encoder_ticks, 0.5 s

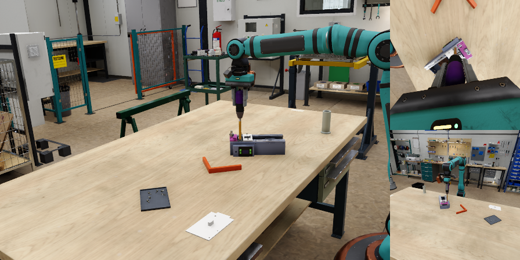R joints 10 7 88 0 85 81, 722 -110 990, 0 2 -100, 100 -1 0, 35. Base. Camera 182 1325 1361, 45 -84 -30, -89 -45 -5
2157,2129,3054,2050,3012,2966,35,0,0,2048

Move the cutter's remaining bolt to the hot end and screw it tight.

2157,2129,3060,2051,3008,2964,0,0,0,2048
